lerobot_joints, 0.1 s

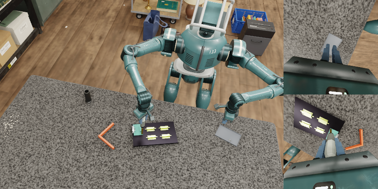R joints 107 39 -113 76 -74 82 -22, 553 -259 199, 0 1 -100, 83 -56 0, 27. L joints 89 52 -88 112 -90 91 -36, 420 211 171, -1 0 -100, -100 10 0, 10. Torso joints 359. Base. Camera 1270 -137 1359, -61 -12 -79, -23 97 3
{"right_j1.pos": 107.2, "right_j2.pos": 38.7, "right_j3.pos": -112.8, "right_j4.pos": 75.9, "right_j5.pos": -73.7, "right_j6.pos": 82.0, "right_j7.pos": -22.5, "right_grip.pos": 25, "left_j1.pos": 89.4, "left_j2.pos": 52.3, "left_j3.pos": -88.4, "left_j4.pos": 112.5, "left_j5.pos": -89.6, "left_j6.pos": 91.2, "left_j7.pos": -35.5, "left_grip.pos": 9, "t1.pos": 359.3, "forward.pos": 0.0, "left.pos": 0.0, "turn_left.pos": 0.0}

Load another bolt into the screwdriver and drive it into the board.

{"right_j1.pos": 106.4, "right_j2.pos": 38.6, "right_j3.pos": -113.0, "right_j4.pos": 75.8, "right_j5.pos": -74.1, "right_j6.pos": 81.3, "right_j7.pos": -22.4, "right_grip.pos": 0, "left_j1.pos": 89.4, "left_j2.pos": 52.2, "left_j3.pos": -88.4, "left_j4.pos": 112.3, "left_j5.pos": -89.5, "left_j6.pos": 91.2, "left_j7.pos": -35.6, "left_grip.pos": 9, "t1.pos": 358.9, "forward.pos": 0.0, "left.pos": 0.0, "turn_left.pos": 0.0}
